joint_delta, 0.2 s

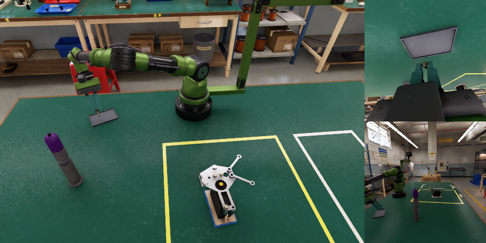R joints 56 65 -70 92 30 126 -27, 32 -422 63, 47 20 -86, -39 92 0, 14. Camera 801 -128 683, -73 7 -68, 9 100 0

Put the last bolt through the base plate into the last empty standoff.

R425467486507465498511486
